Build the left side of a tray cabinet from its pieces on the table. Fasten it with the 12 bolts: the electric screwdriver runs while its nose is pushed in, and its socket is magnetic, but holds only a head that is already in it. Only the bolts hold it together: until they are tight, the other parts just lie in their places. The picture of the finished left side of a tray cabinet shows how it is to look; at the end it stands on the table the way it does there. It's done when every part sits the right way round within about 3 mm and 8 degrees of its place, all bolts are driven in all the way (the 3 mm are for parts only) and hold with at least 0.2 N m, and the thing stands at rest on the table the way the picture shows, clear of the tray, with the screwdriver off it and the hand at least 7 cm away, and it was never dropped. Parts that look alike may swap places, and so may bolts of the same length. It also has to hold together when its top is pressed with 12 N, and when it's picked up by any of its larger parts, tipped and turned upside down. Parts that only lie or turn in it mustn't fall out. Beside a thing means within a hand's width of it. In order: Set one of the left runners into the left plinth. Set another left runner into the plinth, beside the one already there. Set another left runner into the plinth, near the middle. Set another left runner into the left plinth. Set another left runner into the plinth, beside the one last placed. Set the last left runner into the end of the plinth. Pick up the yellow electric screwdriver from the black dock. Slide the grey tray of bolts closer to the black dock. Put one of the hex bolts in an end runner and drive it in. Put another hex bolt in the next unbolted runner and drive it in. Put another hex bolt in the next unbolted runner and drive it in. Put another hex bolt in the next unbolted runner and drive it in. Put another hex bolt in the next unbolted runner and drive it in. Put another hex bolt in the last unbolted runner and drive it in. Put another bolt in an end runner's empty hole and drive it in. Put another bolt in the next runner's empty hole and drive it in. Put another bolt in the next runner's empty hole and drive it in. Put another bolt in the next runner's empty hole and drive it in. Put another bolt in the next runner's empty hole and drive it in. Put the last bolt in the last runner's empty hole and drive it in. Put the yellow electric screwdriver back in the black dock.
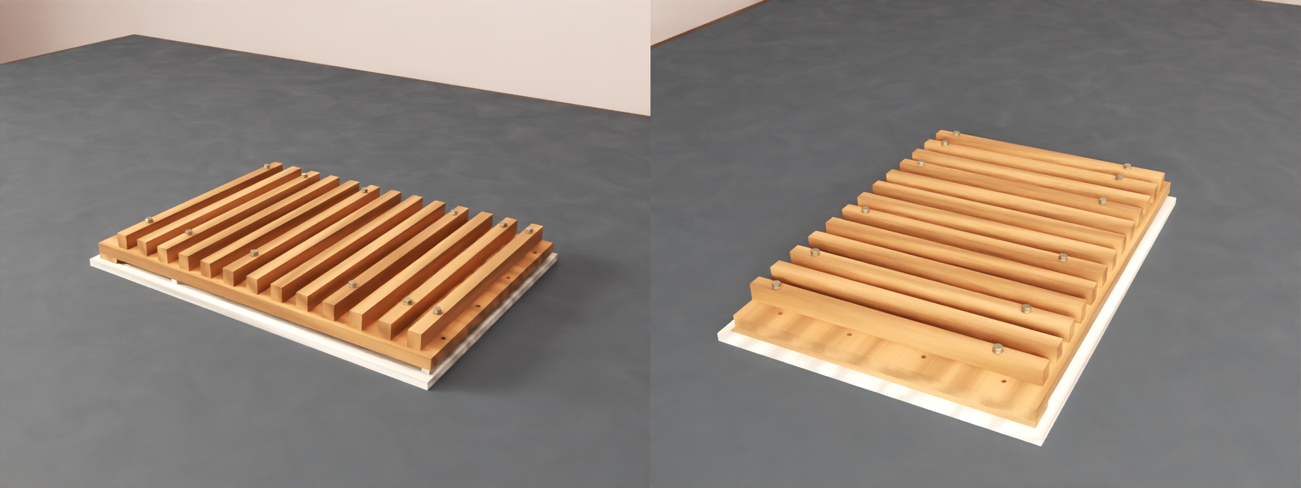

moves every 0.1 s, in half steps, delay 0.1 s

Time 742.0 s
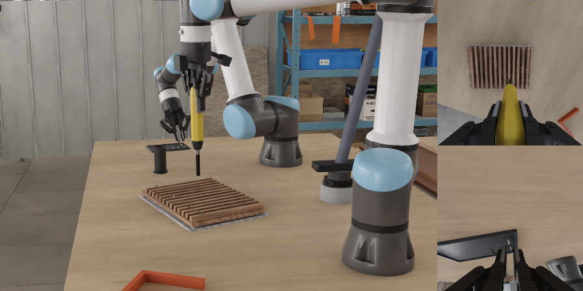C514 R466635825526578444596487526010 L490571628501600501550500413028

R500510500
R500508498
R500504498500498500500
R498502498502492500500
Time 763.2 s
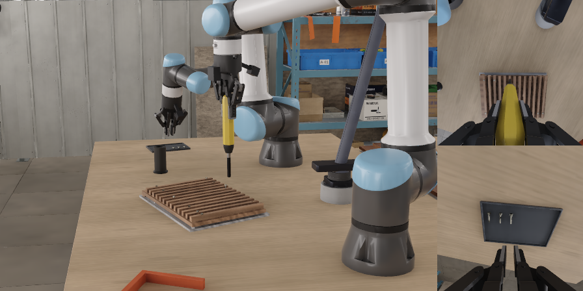C514 R456627820490595528409503458012 L510581660502600501550500413028

R495500517
hold
R498500500
hold
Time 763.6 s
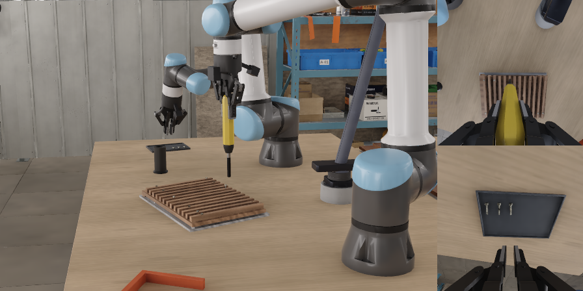C514 R455627823487595529408500460012 L510581660502600501550500413028

hold
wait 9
L498500498
L495504497
L493506497
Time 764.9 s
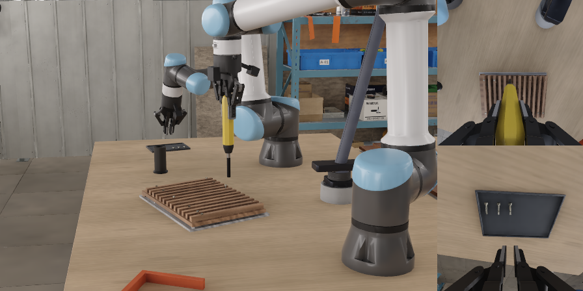C514 R455627823487595529408500460012 L509582660502600501550500413028

L494508499
L496508499
L495506497
L493506497
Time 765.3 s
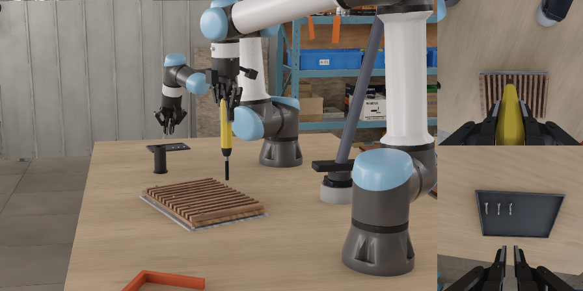C514 R455627823487595529408500460012 L508584660502600501550500413028

L494508499
L496508501
L498506500
L500504500
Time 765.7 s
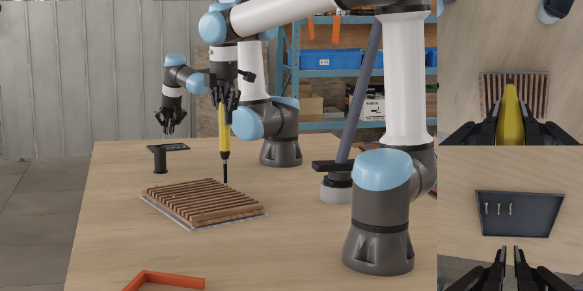C514 R455627823487595529408500460012 L507586659502600501550500413028

hold
hold
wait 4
L502498498
hold
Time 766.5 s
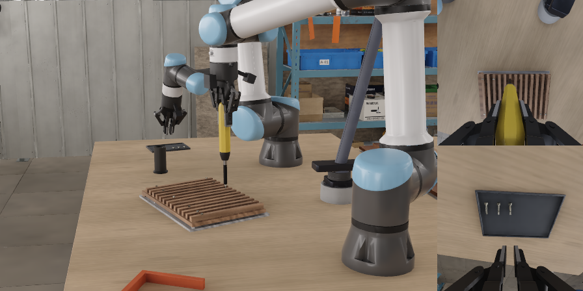C514 R455627823487595529408500460012 L507586659502600501550500413028

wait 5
L500498502
L498498502
hold
hold
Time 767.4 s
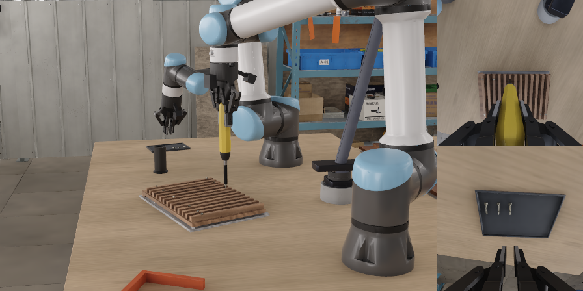C514 R455627823487595529408500460012 L507587659502600501550500413028

hold
hold
hold
L502496500
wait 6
L500500500
L500504500
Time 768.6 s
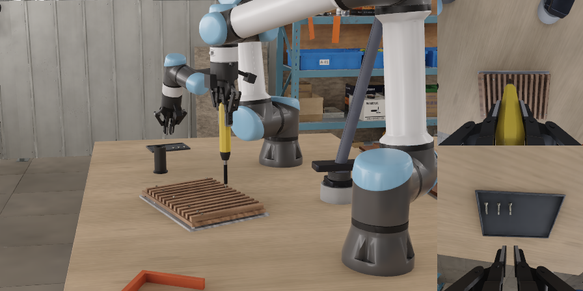C514 R455627823487595529408500460012 L507586659502600501550500413028

L500508500
L500508500
L500508500
L500508500
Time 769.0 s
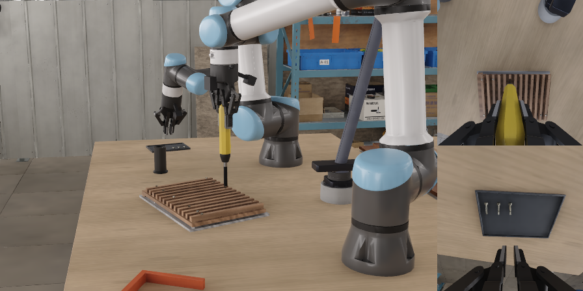C514 R455627823487595529408500460012 L507588659502600501550500413028

hold
hold
L500506500
hold
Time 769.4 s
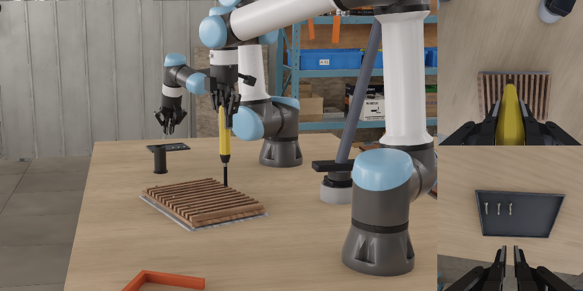C514 R455627823487595529408500460012 L507588659502600501550500413028

hold
L500506500
hold
hold
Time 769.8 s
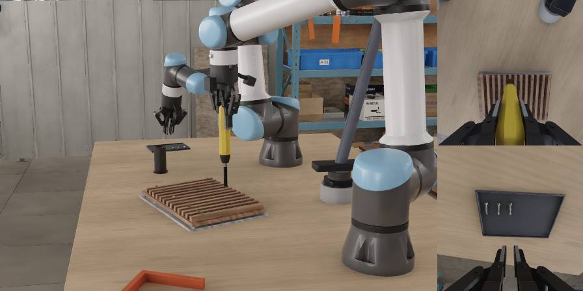C514 R455627823487595529408500460012 L507588659502600500550499413028

L500506500
hold
L500508500
hold
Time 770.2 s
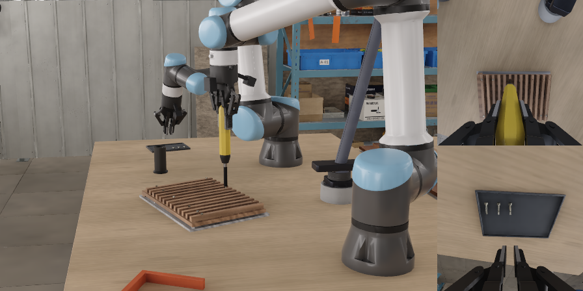C514 R455627823487595529408500460012 L507588659502600500550499413028

hold
hold
hold
hold
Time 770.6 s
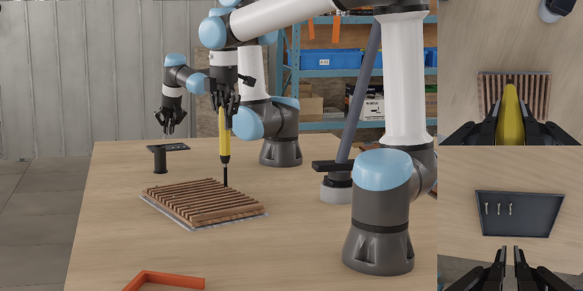C514 R455627823487595529408500460012 L507589659502600500550499413028

hold
hold
hold
hold
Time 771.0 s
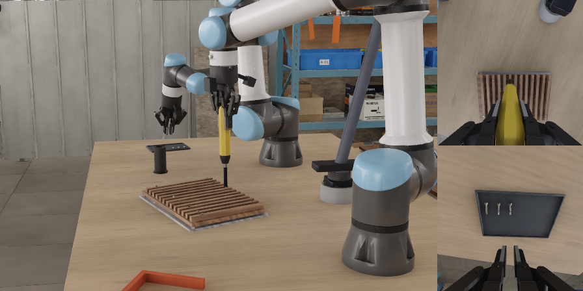C514 R455627823487595529408500460012 L507589659502600500550499413028

hold
hold
L502506500
hold
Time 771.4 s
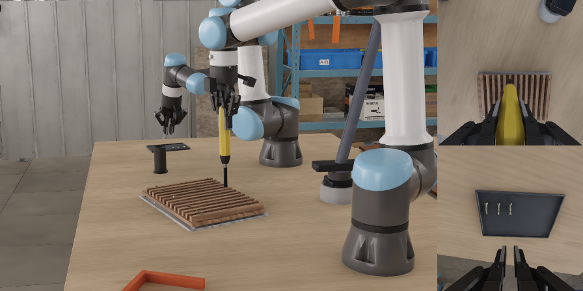C514 R455627823487595529408500460012 L507589659502600500550499413028

L500506500
L500506500
hold
hold
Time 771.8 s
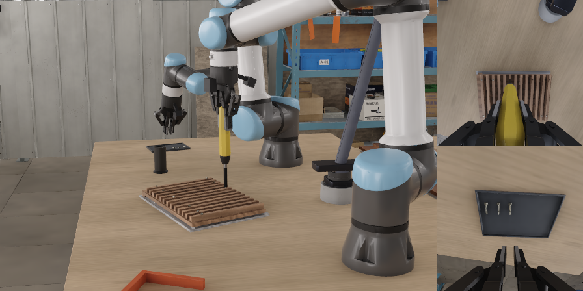C514 R455627823487595529408500460012 L507589659502600500550499413028

L500506500
L500508500
hold
hold
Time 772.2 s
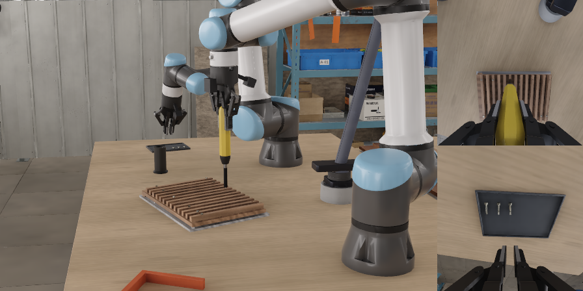C514 R455627823487595529408500460012 L507589659502600500550499413028

hold
hold
hold
hold
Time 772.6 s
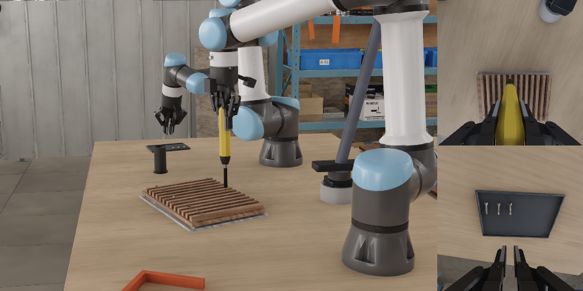C514 R455627823487595529408500460012 L507589659502600500550499413028

hold
L500508500
hold
hold
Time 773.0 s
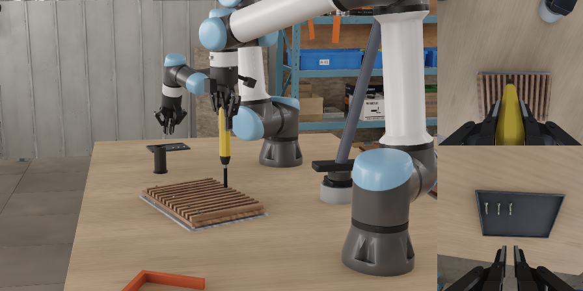C514 R455627823487595529408500460012 L507589659502600500550499413028

hold
hold
hold
hold
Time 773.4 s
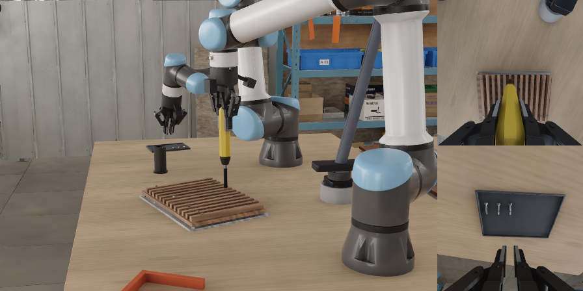C514 R455627823487595529408500460012 L507590659502600500550499413028

hold
hold
L500508500
hold
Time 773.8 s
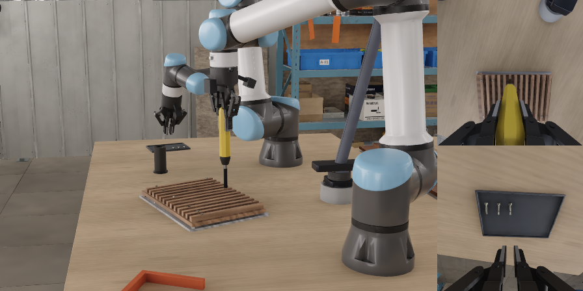C514 R455627823487595529408500460012 L507590659502600500550499413028

L500506500
hold
hold
hold
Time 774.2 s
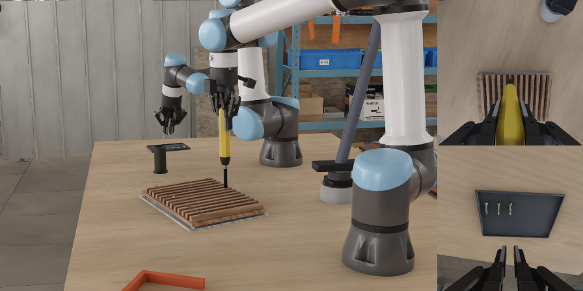C514 R455627823487595529408500460012 L507590659502600500550499413028

hold
hold
L500508500
hold
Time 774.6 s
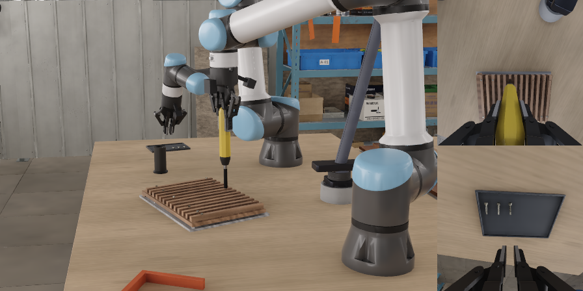C514 R455627823487595529408500460012 L507590659502600500550499414028

L500506500
hold
hold
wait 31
R501502496502500500500 L500496500
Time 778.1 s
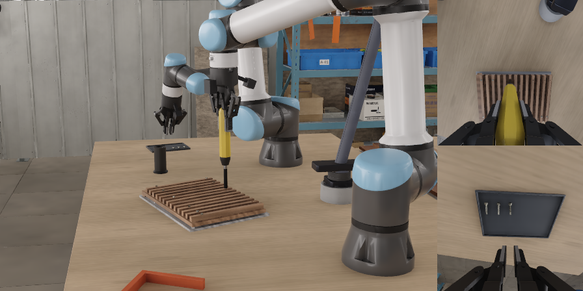C514 R455627823487595529408500460012 L507590659502600500550499413028

R506502489507500503500 L500474500
R510506480513500506503 L500462500
R514510469522500510500 L500462500
R518516458527500513495 L499476496
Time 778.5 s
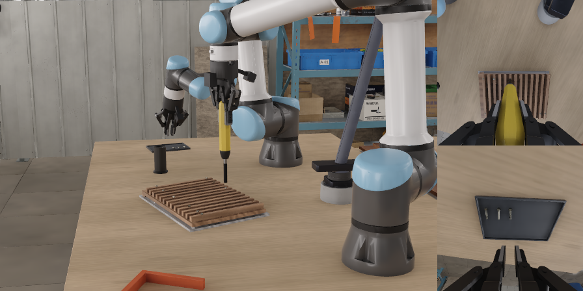C514 R456628820485592535408500460015 L507585659502600501550500413028

R521520449531500514500 L500486488
R518520456529502511500 L499490472
R514520469520502508500 L495488454
R509518482511500506500 L491482434
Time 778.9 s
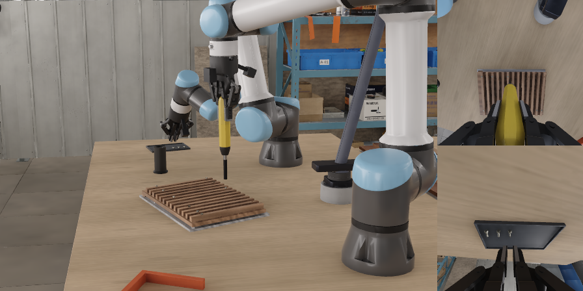C514 R461632810477581553408500461009 L507582655502600501550500413028

R503514493 L487478415
R500508500502500500500 L488476407
R500504500 L486476399
L485476403
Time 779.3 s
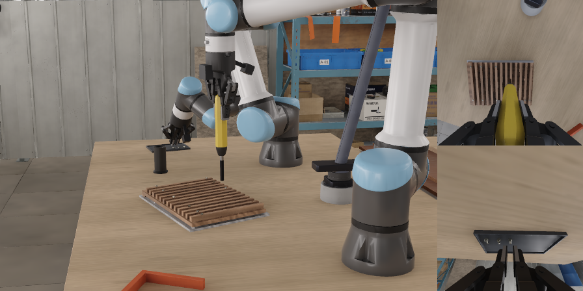C514 R461634809476579556408500461009 L504577636502600502550501413028

L486474405
L487478413
L489482425
L492488438
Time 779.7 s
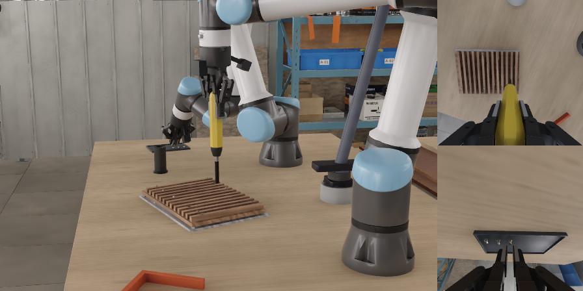C514 R461634809476579556408500460009 L501573616502600502550501413028

L495490456
L497492476
L498496490
hold
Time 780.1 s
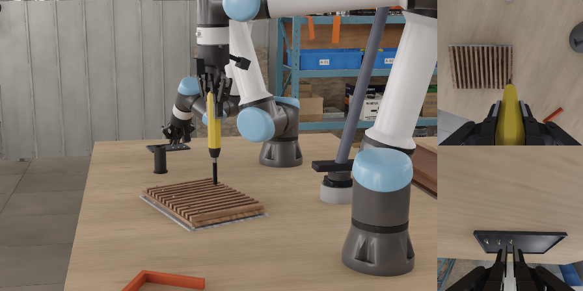C514 R461634809476579556408500461009 L501571608502600501550500413028

hold
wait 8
R498502500
hold
R498500500
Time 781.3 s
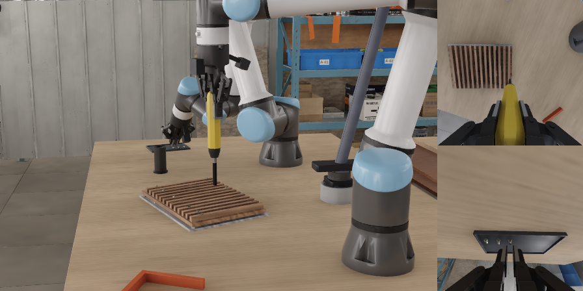C514 R461635809476579556408500461009 L500572608502600501550500413028

hold
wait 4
R502500500
hold
hold
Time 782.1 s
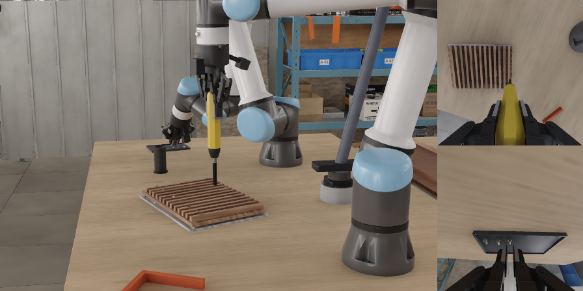C514 R461635809476579556408500461009 L500572608502600501550500413028

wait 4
R500502500
R500506500
R500506500
R500506500
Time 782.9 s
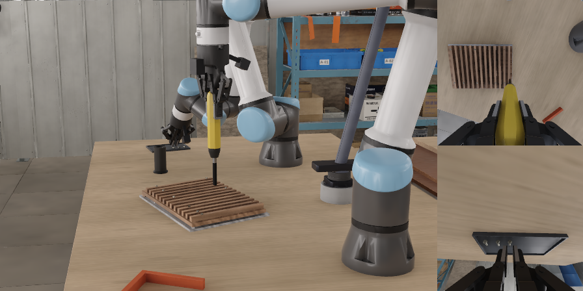C514 R461635809476579556408500461009 L500572608502600501550500413028

R500506500
R500506500
R500506500
R500506500
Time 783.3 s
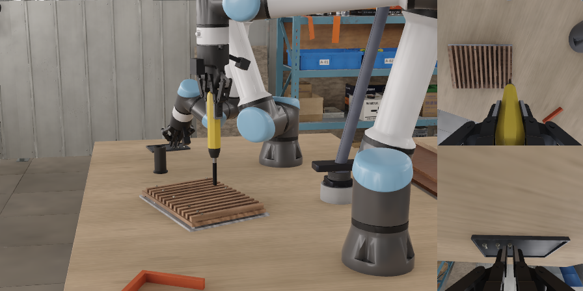C514 R461637809476579556408500461009 L500572608502600501550500413028

R500504500
R500504500
R500506500
R500508500
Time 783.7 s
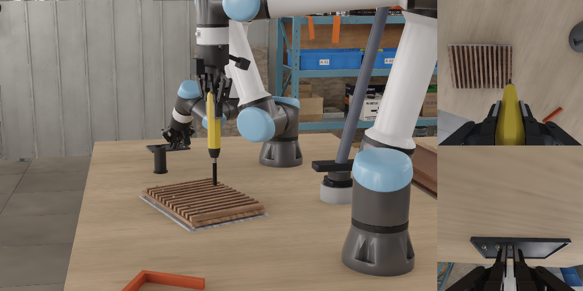C514 R461637809476579556408500461009 L500572608502600501550500413028

hold
hold
R500506500
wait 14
R500506500500500500497
hold
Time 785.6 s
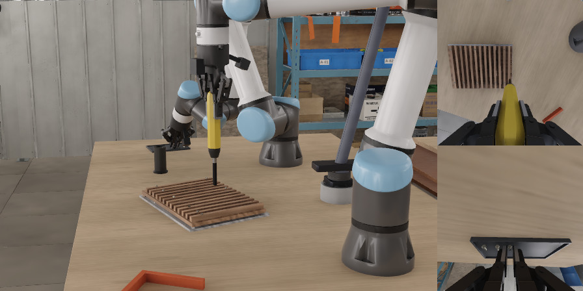C514 R461637809476579557408500461009 L500572608502600501550500413028

R500506500
hold
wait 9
R500500500
R500492500
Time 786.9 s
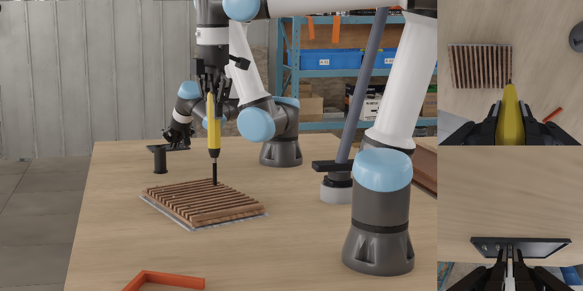C514 R461637809476579557408500461006 L500572608502600501550500413028

R499480494500496498500
R501470485499490494500
R504468469500480488500
R505468452501470484500 L500496500500500502500
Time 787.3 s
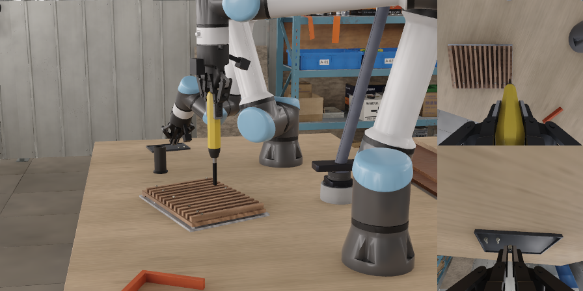C514 R461633807475579555410503456006 L500572608502600501550500413028

R507472433504458477500
R509478419505448473500 L500498500
R505482413505444473500
R505482411503440473500
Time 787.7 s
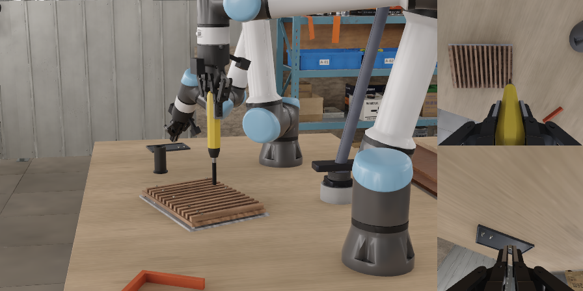C514 R463627791472582549432519429006 L500571608501600501550500413028

R507484411505440475500
R508484415506440476500
R509484413506438478500
R510484415506440480500
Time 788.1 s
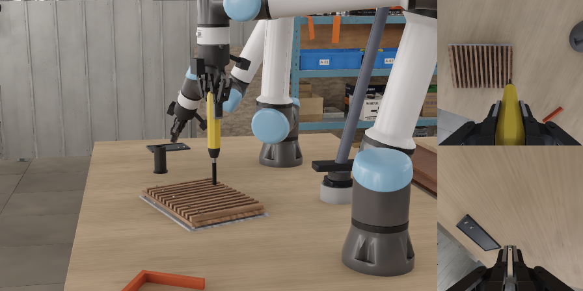C514 R464623772467586540475533409006 L500571608501600501550500413028

R507484413509438482500
R506484417509438484500
R505482413509438484500
R507482413509438486500
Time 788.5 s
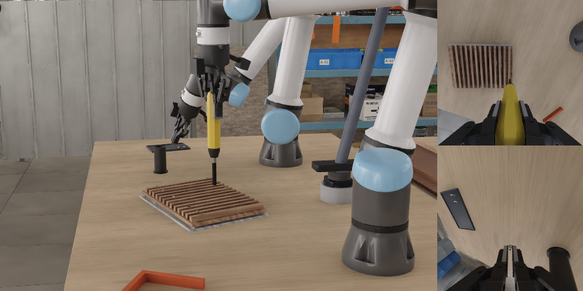C514 R466620753462588530522540411006 L500571608501600501550500413028

R507482411512436488500
R505484409513436491500
R507484409513436493500
R509484413513438493500
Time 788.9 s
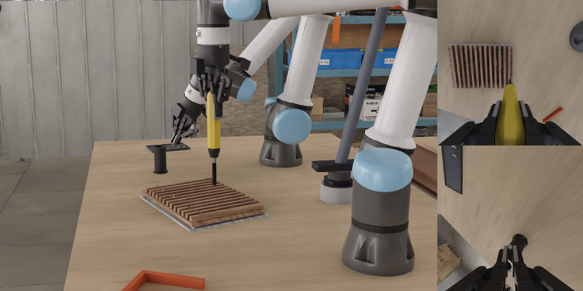C514 R468616734458588520563545437006 L500571608501600501550500413028

R513486412513438495500
R518492417516438497500
R529496419516436499500
R542500421516436501500
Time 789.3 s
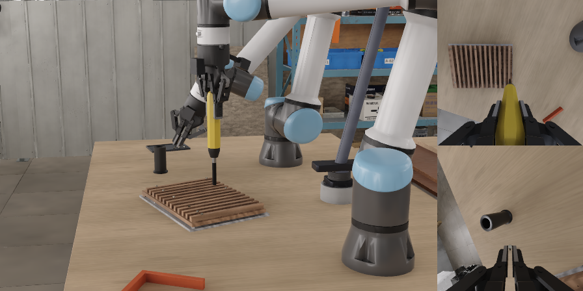C514 R472614715453588511585548478006 L500571608501600501550500413028

R548502421517438503500
R548504423517438505500
R545506428518438507500
R547506428520438506500
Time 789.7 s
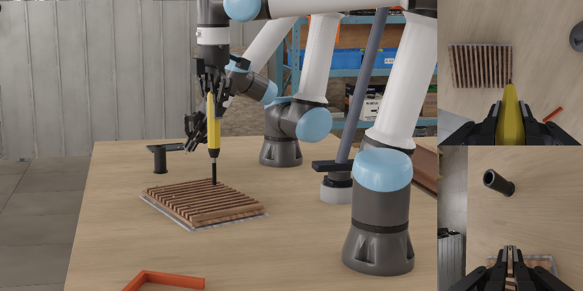C514 R482614698448586500583550526006 L500571608501600501550500413028

R547508430520440508500
R547506430520440510500
R549506427521440512500
R549504427521440514500
